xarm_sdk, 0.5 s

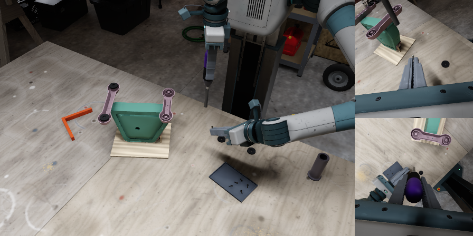R 527 61 383, 1 0 -100, -85 -52 0, 33. L 541 109 155, -18 -78 -60, -92 35 -18, 2. Base. Camera 1266 409 976, -61 -38 -70, -53 85 0
right.set_servo_cartesian([526.6, 61.4, 382.9, -179.8, -0.3, -58.8])
right.set_gripper_position(221)
left.set_servo_cartesian([541.3, 108.9, 155.3, -163.3, -51.4, -124.1])
left.set_gripper_position(11)
base.move(0.0, 0.0, 0.0)

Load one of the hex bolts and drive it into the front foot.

right.set_servo_cartesian([526.7, 61.5, 383.7, -179.8, -0.3, -58.7])
right.set_gripper_position(154)
left.set_servo_cartesian([522.3, 81.0, 206.1, -180.8, -76.8, -102.2])
left.set_gripper_position(0)
base.move(0.0, -0.1, 0.0)
